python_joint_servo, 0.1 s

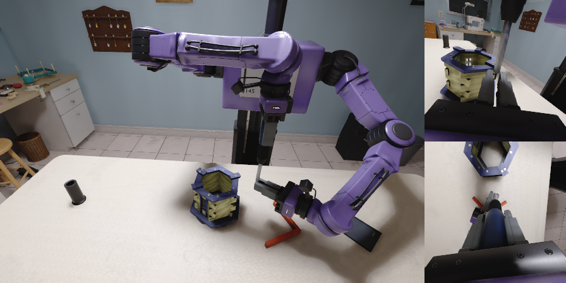R joints 109 26 87 108 74 108 133, 406 -15 324, 0 2 -100, -100 -7 0, 34. L joints 54 32 97 76 1 -88 96, 412 -9 148, -50 -86 -5, -87 50 0, 11. Torso joints 781. Base. Camera 889 -95 620, -82 -12 -56, -15 99 1
right.servo_j([1.908, 0.449, 1.517, 1.885, 1.287, 1.876, 2.327])
right.gripper.move(0.034)
left.servo_j([0.937, 0.565, 1.690, 1.320, 0.018, -1.533, 1.676])
left.gripper.move(0.011)
torso.move(0.781)
base.move(0.000, 0.000, 0.000)

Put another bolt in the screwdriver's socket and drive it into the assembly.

right.servo_j([1.924, 0.452, 1.529, 1.876, 1.304, 1.894, 2.311])
right.gripper.move(0.025)
left.servo_j([0.940, 0.570, 1.690, 1.310, 0.027, -1.549, 1.680])
